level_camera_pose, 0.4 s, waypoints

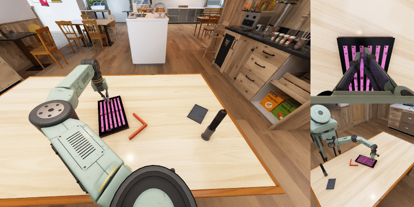R -350 502 550, 1 100 1, 92 -2 38, 6. Base. Head -2 45. Camera 557, 0 71 71, 100 0 0
R412625387501600501592498538006 B500500500 E500500

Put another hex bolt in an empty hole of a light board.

R412626388501600501592499539004
